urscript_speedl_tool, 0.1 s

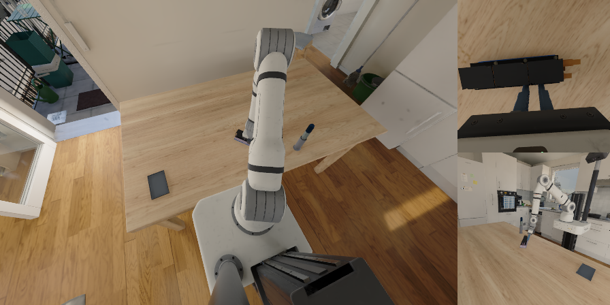R 145 808 548, 10 98 19, 88 0 -47, 17. Base. Camera 1615, 0 86 51, 100 0 0

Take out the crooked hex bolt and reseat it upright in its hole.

speedl(in_tool([0.011, 0.001, 0.015, -0.06, 0.04, -0.10]), a=5)
rq_move(216)
set_base([0.000, 0.000, 0.00])
